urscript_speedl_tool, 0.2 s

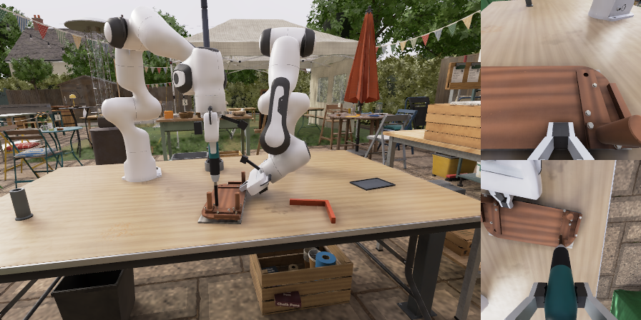R -87 152 754, 1 100 0, 8 0 -100, 31. L 0 346 916, -85 52 8, 10 1 99, 0. Camera 380, -1 25 97, 100 3 0

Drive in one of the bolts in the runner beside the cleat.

speedl(in_tool([0.005, 0.002, 0.007, 0.00, 0.00, 0.00]), a=5) # right
rq_move(186) # right
speedl(in_tool([0.000, 0.000, 0.000, 0.00, 0.00, 0.00]), a=5) # left
rq_move(255) # left
